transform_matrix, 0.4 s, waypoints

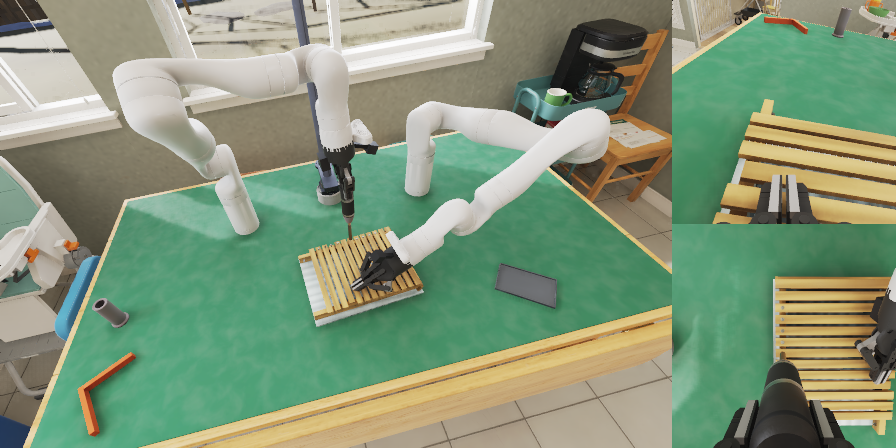R 280 14 266, 1 6 -100, 100 7 1, 36. L 456 -1 69, 7 -86 -50, -98 -16 15, 3. Camera 908 -95 795, -69 8 -72, 21 97 -10
right matrix: -0.075 0.997 0.007 0.280 0.996 0.074 0.058 0.014 0.058 0.012 -0.998 0.266; gripper: 0.036
left matrix: 0.210 -0.975 0.070 0.456 -0.477 -0.165 -0.863 -0.001 0.853 0.148 -0.500 0.069; gripper: 0.003

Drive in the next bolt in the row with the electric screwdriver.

right matrix: -0.076 0.997 0.007 0.280 0.996 0.075 0.046 0.014 0.045 0.010 -0.999 0.264; gripper: 0.027
left matrix: 0.210 -0.976 0.062 0.456 -0.483 -0.159 -0.861 -0.001 0.850 0.150 -0.504 0.065; gripper: 0.007
